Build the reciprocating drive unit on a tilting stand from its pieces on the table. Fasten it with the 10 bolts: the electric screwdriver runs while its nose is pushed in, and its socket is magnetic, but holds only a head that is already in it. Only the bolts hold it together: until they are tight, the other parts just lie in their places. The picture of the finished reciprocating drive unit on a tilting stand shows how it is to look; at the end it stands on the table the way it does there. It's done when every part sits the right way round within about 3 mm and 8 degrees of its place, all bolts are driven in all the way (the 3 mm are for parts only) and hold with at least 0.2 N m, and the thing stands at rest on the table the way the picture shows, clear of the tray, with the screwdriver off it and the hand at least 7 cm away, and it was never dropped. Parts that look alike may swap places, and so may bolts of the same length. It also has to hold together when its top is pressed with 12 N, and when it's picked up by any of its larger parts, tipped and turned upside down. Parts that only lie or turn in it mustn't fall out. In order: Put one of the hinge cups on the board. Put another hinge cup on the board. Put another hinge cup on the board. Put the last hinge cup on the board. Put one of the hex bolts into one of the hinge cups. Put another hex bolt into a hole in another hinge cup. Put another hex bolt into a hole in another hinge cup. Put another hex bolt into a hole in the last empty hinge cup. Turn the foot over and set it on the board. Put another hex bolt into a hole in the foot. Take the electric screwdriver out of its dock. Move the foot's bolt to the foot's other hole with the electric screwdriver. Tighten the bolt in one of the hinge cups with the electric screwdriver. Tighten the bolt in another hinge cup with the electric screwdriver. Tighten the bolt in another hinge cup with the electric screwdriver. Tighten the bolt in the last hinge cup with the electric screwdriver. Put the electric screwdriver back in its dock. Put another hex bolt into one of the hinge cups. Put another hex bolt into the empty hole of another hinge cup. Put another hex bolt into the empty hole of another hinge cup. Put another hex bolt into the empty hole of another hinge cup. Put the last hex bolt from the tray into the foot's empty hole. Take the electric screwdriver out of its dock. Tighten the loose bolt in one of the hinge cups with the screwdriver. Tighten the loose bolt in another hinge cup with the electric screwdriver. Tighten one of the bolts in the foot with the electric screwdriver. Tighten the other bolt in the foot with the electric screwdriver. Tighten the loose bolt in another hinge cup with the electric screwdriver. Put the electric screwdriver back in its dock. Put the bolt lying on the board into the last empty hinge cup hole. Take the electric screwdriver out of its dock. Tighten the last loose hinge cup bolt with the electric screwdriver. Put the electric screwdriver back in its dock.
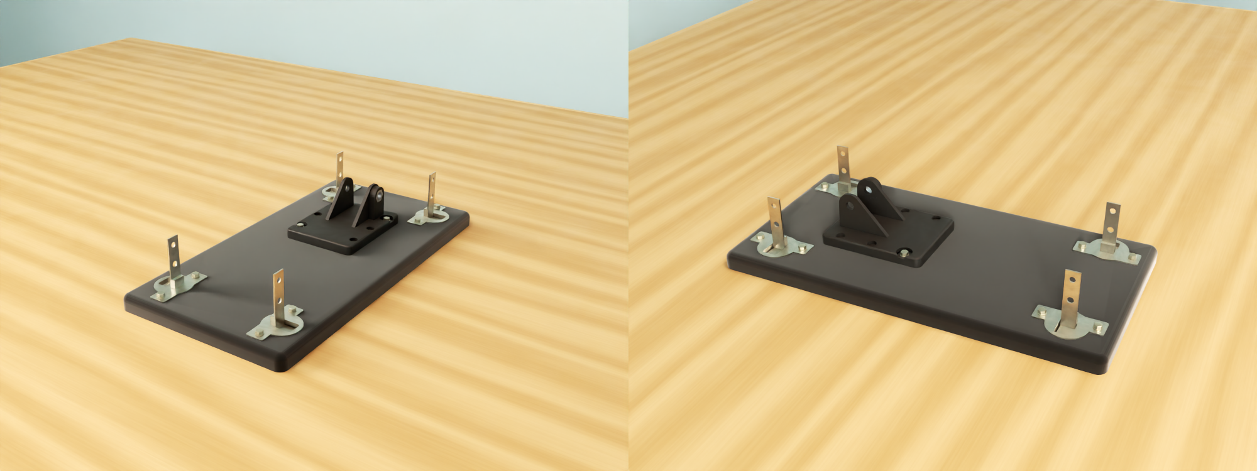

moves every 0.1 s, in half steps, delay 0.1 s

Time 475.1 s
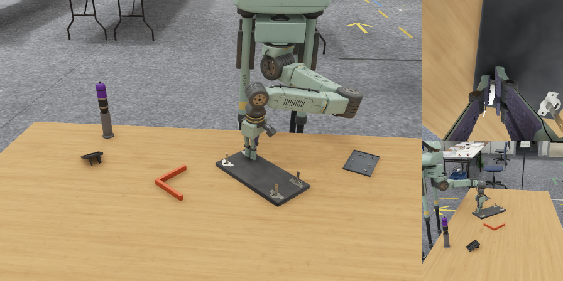C531 R539691551499599512434509425006e624649570

hold
hold
hold
hold
hold
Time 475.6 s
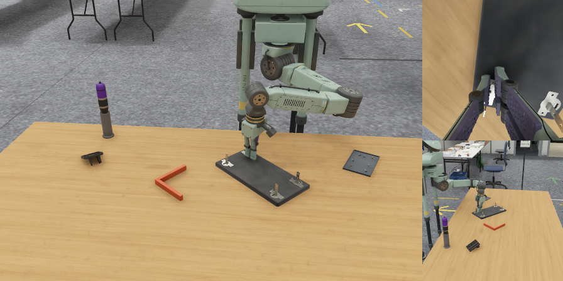C531 R539691551499599512434509425006e624649570

hold
hold
hold
hold
